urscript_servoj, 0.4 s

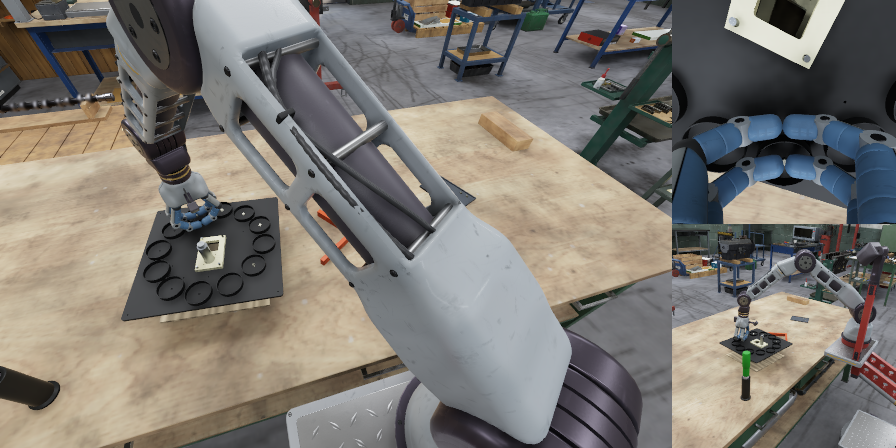R joints -33 50 83 -1 43 -77, 847 363 89, 6 3 -100, -35 94 0, 0, tips 19 -9 130, 18 7 130, -18 8 130, -18 -8 130. Torso joints 405. Base. Head -16 48. Camera 290 168 614, 64 -18 -74, -27 -96 0
servoj([-0.5759, 0.8738, 1.4448, -0.0194, 0.7565, -1.3413])
rq_move(255)
set_thumb([0.019, -0.009, 0.130])
set_index([0.018, 0.007, 0.130])
set_middle([-0.018, 0.008, 0.130])
set_ring([-0.018, -0.008, 0.130])
set_torso([0.405])
set_base([0.000, 0.000, 0.0000])
set_head([-0.2770, 0.8376])

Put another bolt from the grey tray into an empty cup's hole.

servoj([-0.5760, 0.8722, 1.4448, -0.0194, 0.7579, -1.3412])
rq_move(244)
set_thumb([0.019, -0.010, 0.130])
set_index([0.018, 0.010, 0.130])
set_middle([-0.018, 0.010, 0.130])
set_ring([-0.018, -0.010, 0.130])
